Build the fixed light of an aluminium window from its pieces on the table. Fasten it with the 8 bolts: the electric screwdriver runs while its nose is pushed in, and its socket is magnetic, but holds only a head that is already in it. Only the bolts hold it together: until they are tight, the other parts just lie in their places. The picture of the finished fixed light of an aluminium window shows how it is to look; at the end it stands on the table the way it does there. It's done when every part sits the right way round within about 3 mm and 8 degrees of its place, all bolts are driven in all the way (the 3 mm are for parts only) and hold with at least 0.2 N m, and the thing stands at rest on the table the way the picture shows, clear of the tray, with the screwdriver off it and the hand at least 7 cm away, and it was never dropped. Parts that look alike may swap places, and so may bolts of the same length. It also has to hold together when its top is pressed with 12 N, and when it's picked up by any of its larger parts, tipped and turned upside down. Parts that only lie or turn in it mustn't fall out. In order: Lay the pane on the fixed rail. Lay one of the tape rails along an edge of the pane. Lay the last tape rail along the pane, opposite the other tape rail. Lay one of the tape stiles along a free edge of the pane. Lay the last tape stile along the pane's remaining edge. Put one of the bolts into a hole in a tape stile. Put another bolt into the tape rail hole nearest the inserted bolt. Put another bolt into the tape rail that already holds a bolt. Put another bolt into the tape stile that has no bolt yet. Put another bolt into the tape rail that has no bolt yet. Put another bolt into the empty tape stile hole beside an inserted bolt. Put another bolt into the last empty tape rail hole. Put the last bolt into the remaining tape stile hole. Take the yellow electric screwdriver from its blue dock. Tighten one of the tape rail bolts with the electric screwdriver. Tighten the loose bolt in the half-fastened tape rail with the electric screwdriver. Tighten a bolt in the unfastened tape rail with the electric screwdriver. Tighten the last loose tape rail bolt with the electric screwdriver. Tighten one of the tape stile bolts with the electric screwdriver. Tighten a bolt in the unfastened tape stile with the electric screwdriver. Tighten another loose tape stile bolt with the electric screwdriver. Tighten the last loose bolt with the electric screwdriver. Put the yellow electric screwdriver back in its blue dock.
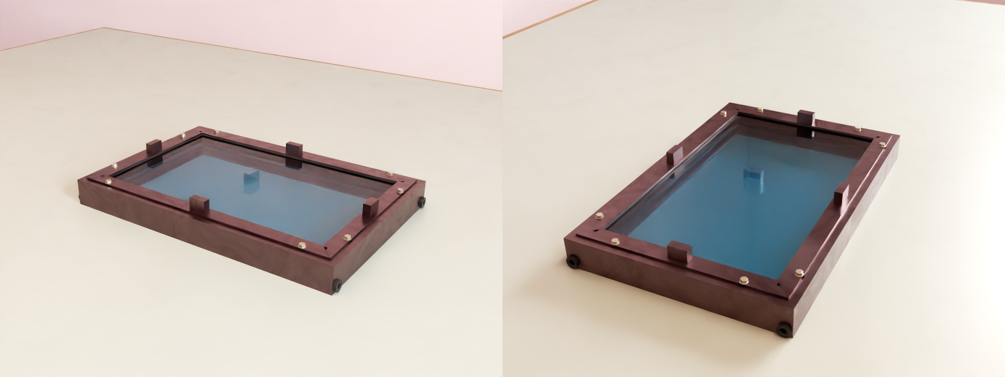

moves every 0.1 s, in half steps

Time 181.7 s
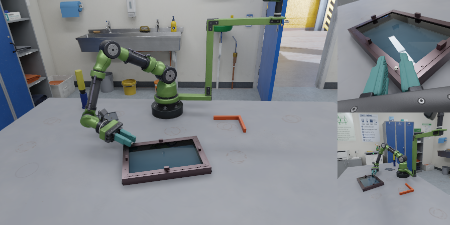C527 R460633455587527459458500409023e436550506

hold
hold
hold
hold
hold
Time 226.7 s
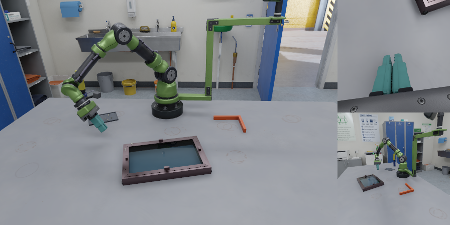C527 R427631475556582488495488401006e450534507

R555490417498508466500
R553488419498508466500
R555488421498508468500
R557488419500506468500
R557488415500506468500
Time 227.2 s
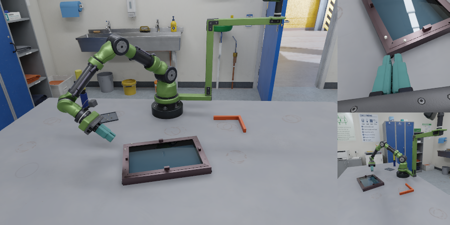C527 R442628452578561483485492402006e447544499

R559488417500506468500
R561486418500506468500
R559482419500506468500
R555482421500506468500
R547494434501504474500
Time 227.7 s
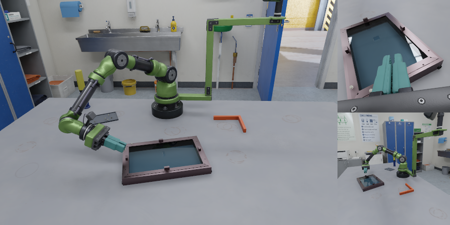C527 R458624430592534479479498402006e446556489

R534506450500502480500
R519512470501502488500
R509514487501502494500
R502510496
hold
